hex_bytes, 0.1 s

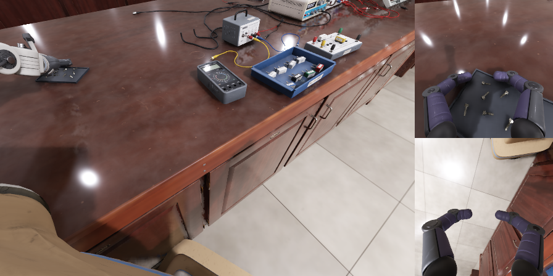R 493 295 67, 0 100 0, -79 0 61, 39, tips 0 -28 130, 0 27 131. L -575 363 654, -37 49 79, 91 -1 42, 37, tips 0 25 130, 0 -29 132. Base. Head 28 50. Camera 373, 0 77 64, 100 0 0

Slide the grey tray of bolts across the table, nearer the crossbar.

800800800800800800B17800800800800800800800800800800800800D2B8008008008007EC807800800800800800
